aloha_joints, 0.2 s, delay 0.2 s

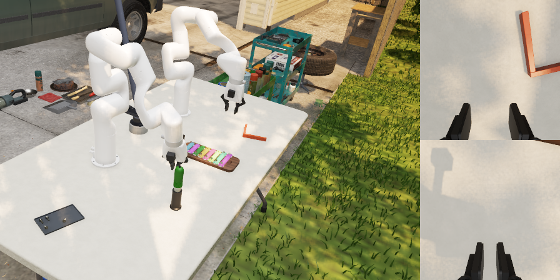R joints -7 -7 15 155 32 37 -122, 379 -247 68, -4 28 -96, 97 22 2, 15. L joints 29 -23 -24 151 -12 50 106, 390 301 150, 0 0 -100, 100 4 0, 45. Camera 1058 -1475 1010, -35 80 -49, 88 46 12
[0.499, -0.398, -0.411, 2.642, -0.202, 0.875, 1.857, 0.50, -0.124, -0.128, 0.263, 2.711, 0.562, 0.644, -2.134, 0.17]

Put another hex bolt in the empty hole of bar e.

[0.499, -0.398, -0.409, 2.641, -0.204, 0.876, 1.860, 0.50, -0.292, -0.119, 0.021, 2.696, 0.501, 0.865, -2.521, 0.17]
